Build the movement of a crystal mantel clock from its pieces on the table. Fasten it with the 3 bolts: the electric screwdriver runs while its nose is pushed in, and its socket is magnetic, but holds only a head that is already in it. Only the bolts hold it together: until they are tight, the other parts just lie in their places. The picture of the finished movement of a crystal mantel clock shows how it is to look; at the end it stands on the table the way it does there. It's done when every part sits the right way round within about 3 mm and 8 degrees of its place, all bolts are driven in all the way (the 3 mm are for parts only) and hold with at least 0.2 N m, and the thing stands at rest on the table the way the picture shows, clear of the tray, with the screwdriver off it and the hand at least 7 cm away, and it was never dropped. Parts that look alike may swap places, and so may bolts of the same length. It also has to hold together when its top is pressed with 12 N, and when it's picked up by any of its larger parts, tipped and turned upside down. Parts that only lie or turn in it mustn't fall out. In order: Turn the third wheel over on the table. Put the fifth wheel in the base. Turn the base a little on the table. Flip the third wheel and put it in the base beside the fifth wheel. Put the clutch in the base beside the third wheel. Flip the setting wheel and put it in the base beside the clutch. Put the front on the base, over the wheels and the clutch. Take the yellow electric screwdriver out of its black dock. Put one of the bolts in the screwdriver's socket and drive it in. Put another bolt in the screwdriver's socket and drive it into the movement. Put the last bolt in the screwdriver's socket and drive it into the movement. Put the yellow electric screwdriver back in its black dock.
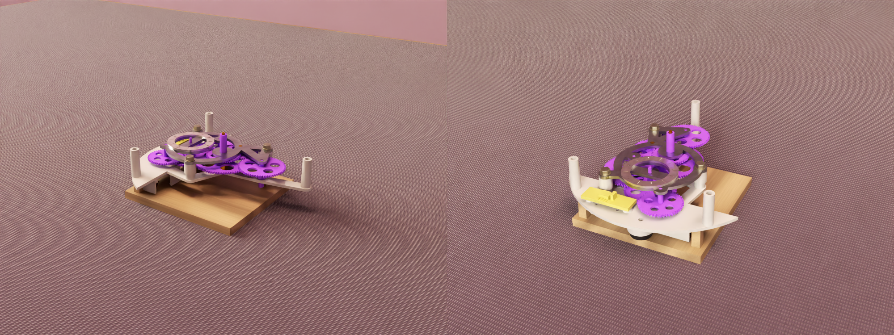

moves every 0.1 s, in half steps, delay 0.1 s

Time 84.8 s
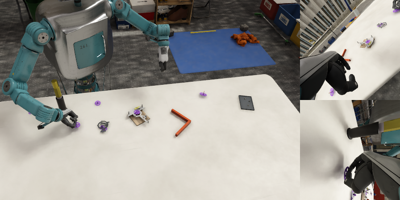C546 R412772460556582490501512599000t518538606i520552608m506543567e335731485 L525739542500600500484500599009t518470606i518435608m506457574e510726627

hold
Ri500497499
hold
hold
hold
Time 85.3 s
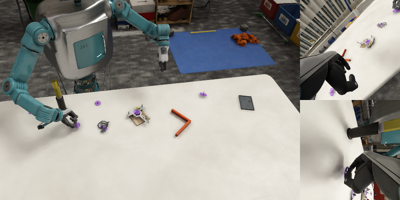C546 R412772460556582490501512599000t517538606i519552608m506543567e335731485 L525739542500600500484500599009t518470606i518435608m506457574e510726627

Rm500501500
hold
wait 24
R500496500
R502482496500502500500
